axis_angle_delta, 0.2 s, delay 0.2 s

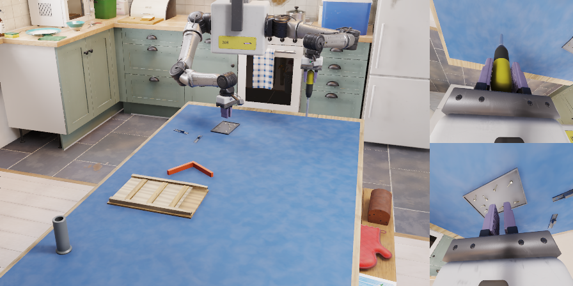R 528 28 83, -3 -1 -100, 88 -47 -2, 13. L 470 410 269, 0 -1 -100, -1 -100 1, 32. Base. Camera 2604 424 877, -89 -19 -41, -21 98 0

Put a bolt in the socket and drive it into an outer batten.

right position: 0.8 0.0 -1.3; rotation: -0.05 0.01 -1.00 27.1
left position: 0.0 0.0 0.1; rotation: -0.19 0.95 0.26 0.2; gripper: 0.0
base: 0.0 0.0 0.0
